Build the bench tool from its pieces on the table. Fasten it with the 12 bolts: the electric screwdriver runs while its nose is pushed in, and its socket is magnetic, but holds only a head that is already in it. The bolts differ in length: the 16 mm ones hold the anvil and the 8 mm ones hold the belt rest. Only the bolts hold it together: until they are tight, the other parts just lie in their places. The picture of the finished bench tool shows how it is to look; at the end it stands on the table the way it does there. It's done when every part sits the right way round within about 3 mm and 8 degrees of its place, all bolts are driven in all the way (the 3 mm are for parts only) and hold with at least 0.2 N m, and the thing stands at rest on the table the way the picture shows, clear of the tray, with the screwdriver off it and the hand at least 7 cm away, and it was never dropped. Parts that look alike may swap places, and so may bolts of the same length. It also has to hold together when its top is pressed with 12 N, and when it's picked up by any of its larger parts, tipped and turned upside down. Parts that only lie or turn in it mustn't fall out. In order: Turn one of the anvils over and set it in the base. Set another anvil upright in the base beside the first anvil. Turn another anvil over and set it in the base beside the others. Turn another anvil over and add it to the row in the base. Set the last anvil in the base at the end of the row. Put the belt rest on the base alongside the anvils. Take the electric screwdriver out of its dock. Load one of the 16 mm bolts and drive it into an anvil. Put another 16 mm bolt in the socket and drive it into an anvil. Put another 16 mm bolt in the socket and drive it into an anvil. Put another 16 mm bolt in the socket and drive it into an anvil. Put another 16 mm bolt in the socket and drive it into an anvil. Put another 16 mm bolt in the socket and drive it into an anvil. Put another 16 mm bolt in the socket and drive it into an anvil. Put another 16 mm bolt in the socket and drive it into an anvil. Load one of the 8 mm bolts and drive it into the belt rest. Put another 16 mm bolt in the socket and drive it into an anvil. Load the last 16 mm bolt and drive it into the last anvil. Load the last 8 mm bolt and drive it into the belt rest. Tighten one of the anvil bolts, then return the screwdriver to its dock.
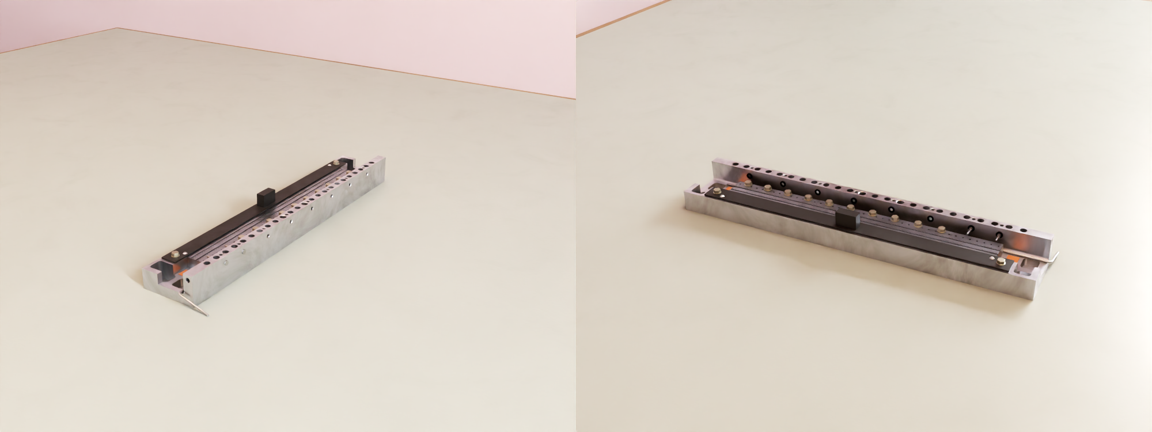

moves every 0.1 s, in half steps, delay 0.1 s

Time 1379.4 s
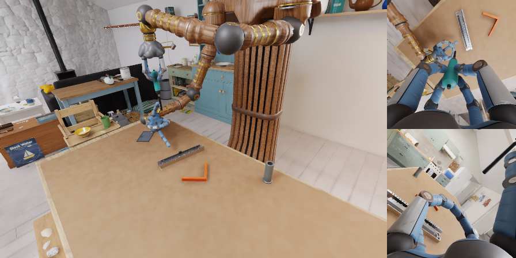C529 R446630504562482423422500437000t500493663i640500662m500507663r360500663e494617603 L446555500497600509582508443029t500522677i524496679m497474680r476501676e534511439

Lt499472482
Lt499472482
Lt499472482
Lt499472482
Lt499472482
Lt499472482
Lt499472482i461502472
Lt499472482
Lt499472482
Lt499472482
Lt499472482
Lt499472482
Lt499472482
Lt499472482
Lt499472482
Lt499472482
L504500499500496500500t499472482
L504508499500492500500t499472482
L506518501500486500500t499472482e502508498
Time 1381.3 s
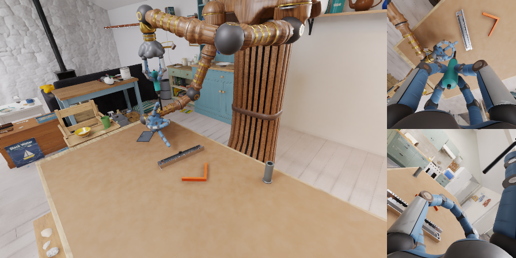C529 R446631503561482423422500438000t500493663i640500662m500507663r360500663e494617603 L446555500497600509583508444029t500522677i524496679m497474680r476501676e534511439

L509526502500478500500t499472482
L509534502500474500500t499472482
L509540502500470500500t499472482
L508540500500470502500t499472482e505522495
Re489498504 L506536501500474502500t499472482
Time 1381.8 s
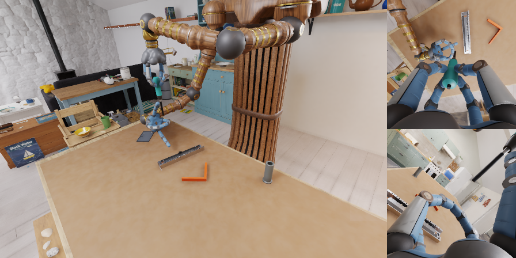C529 R446631503561482423422500438000t500493663i640500662m500507663r360500663e493616603 L447564501495600508593508463029t500522677i524496679m497474680r476501676e535516437

L506530501500478500500t499472482
L507526503500480500500t499472482e500516500
L507516503500484502500t499472482
L506512501500490500500t499472482
L506506499500494500500t499472482
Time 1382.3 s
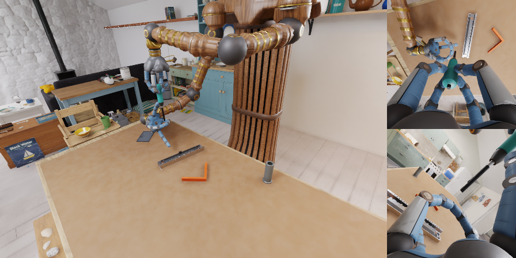C529 R446631504561482423422500437000t500493663i640500662m500507663r360500663e493617604 L448573501493600507598508483029t500522677i524496679m497474680r476501676e536520436

L504504501500494500500t499472482
Lt499472482
L504498501t499472482m500541473
Lt499472482
Lt499472482
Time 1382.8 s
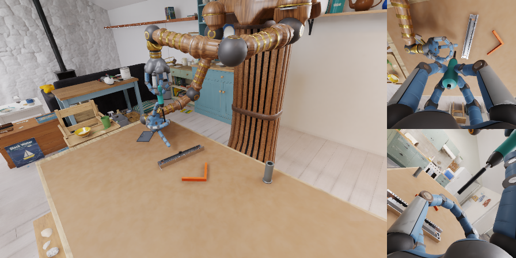C529 R446631503561482423422500438000t500493663i640500662m500507663r360500663e493617604 L448575501493600507599508487029t500522677i524496679m497474680r476501676e536521436

Lt499472482
Lt499472482
Lt499472482
Lt499472482
Lt499472482
Lt499472482
Lt499472482
Lt499472482
Lt499472482
Lt499472482
Lt499472482r545499461
Lt499472482
Lt499472482
Lt499472482i460501472
Lt499472482
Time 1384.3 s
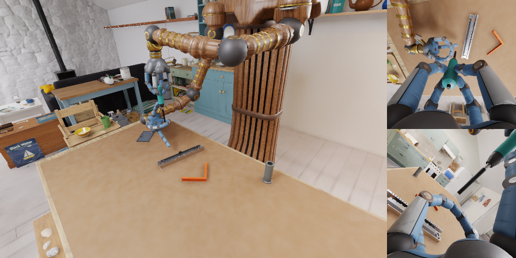C529 R446631503561482423422500438000t500493663i640500662m500507663r360500663e493617604 L448575501493600507599508487029t500522677i524496679m498474680r476501675e536521436

Lt499472482
Lt499472482r545500462
Lt499472482m499542473
Lt499472482
Lt499472482
Lt499472482
Lt499472482
Lt499472482
Lt499472482
Lt499472482
Lt499472482m499542472
Lt499472482
Lt499472482
R506496499 Lt499472482
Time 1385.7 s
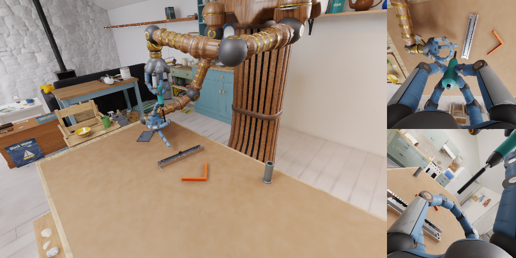C529 R446631503561482423422500438000t500493663i640500662m500507663r360500663e493617604 L448575501493600507599508487029t500522677i524496679m497474680r476501675e536521436

R511492494 Lt499472482
R512488491500500498500 Lt499472482
R514484489 Lt499472482
R512486489499500496500 Lt499472482
R510488492 Lt499472482i460501471
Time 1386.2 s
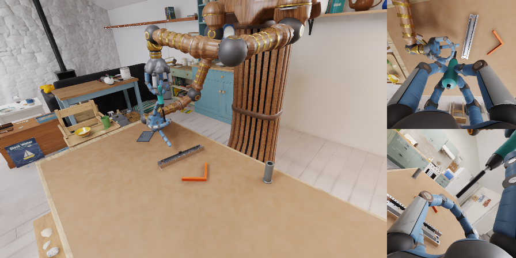C529 R448628501561482423422501437000t500493663i640500662m500507663r360500663e495618603 L448575501493600507599508487029t500522677i524496679m497474680r476501675e536521436

R509490494498500498500 Lt499472482
R507490496 Lt499472482
R506490499 Lt499472482
R504490501 Lt499472482
R504492501 Lt499472482
